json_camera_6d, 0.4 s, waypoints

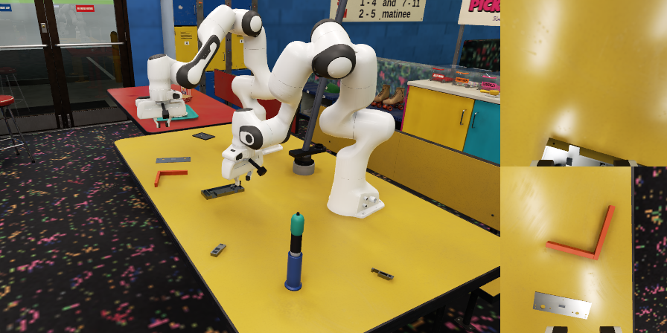R -372 -180 1641, -1 92 38, -93 13 -34, 24. L -27 52 1508, -2 91 41, -67 29 -69, 44. Camera 711, 1 -92 -39
{"right": {"position": [-0.372, -0.180, 1.641], "rotation": [0.366, 0.357, -0.859, -0.930, 0.132, -0.342], "gripper": 0.024}, "left": {"position": [-0.027, 0.052, 1.508], "rotation": [0.746, 0.282, -0.603, -0.666, 0.293, -0.686], "gripper": 0.044}}

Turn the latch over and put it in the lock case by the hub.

{"right": {"position": [-0.372, -0.180, 1.640], "rotation": [0.367, 0.357, -0.859, -0.930, 0.131, -0.342], "gripper": 0.024}, "left": {"position": [0.017, 0.080, 1.427], "rotation": [0.959, 0.154, -0.238, -0.281, 0.397, -0.874], "gripper": 0.044}}
